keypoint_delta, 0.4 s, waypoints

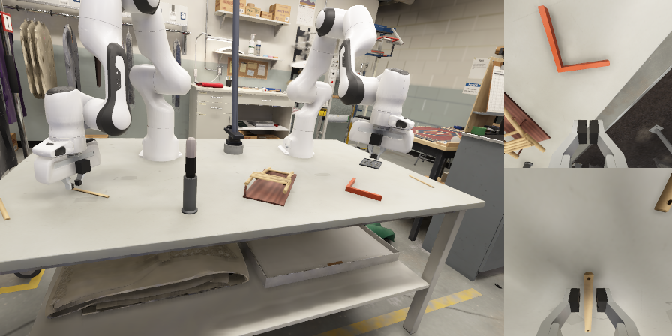R -514 381 777, 0 100 1, 24 -1 97, 19. L 456 235 913, 0 100 1, 77 0 -63, 3. Camera 406, 3 33 94, 100 -10 0

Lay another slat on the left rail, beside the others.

R501510501497499489502499509 L500500500504500497497500503
